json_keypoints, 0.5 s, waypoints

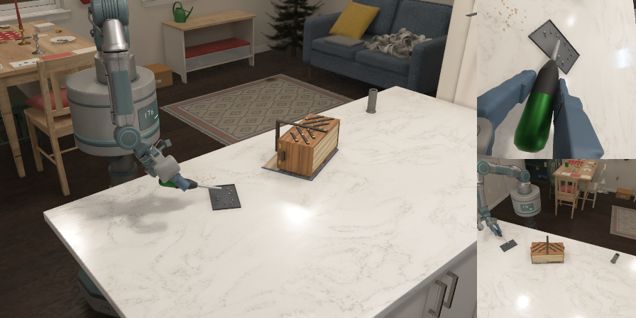R 467 -330 846, 58 30 -76, 74 -59 33, 36. Base. Camera 1124 -1556 1674, -31 83 -47, 94 35 -1
{"arm": {"points": [397.4, -365.8, 937.0, 446.2, -313.3, 836.8, 487.4, -346.0, 855.2]}, "base": [0.0, 0.0, 0.000]}

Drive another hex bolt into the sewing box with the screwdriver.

{"arm": {"points": [365.4, -353.7, 919.7, 429.3, -305.2, 829.8, 439.7, -322.3, 830.2]}, "base": [0.1, 0.0, 0.000]}
